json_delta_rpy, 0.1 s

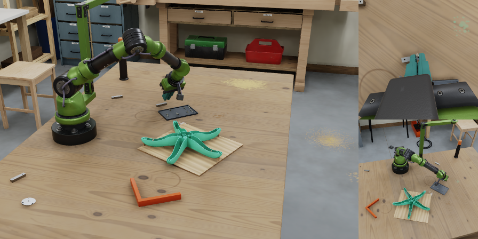R 270 357 46, -43 43 -80, 71 71 0, 6. Camera 788 -1380 809, -23 87 -44, 97 25 -1

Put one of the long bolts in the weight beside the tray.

{"arm": {"position": {"x": 0.0, "y": 0.0, "z": -2.1}, "grip": 0.00}}
